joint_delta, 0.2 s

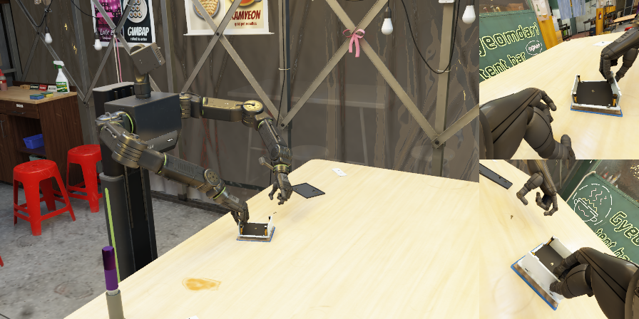R joints 92 35 -122 98 -135 30 -112, 563 -89 51, 2 8 -100, 89 46 6, 0, tips 13 33 105, 20 45 105, 5 44 106, -9 35 50, -18 34 46. L joints 83 35 -107 74 119 -29 -2, 602 88 68, -22 -36 -91, -86 51 0, 29, tips 13 -10 91, 13 -68 91, 5 -37 62, -8 -34 55, -18 -33 50. Torso joints 677. Base. Camera 1523 -1457 837, -54 78 -31, 83 56 -5

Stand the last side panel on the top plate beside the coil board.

R497499501500497501502500t501507498i499497499m499497499r500500500l500500500 Lt500500500i500500500m500500499l500500500 B500500500
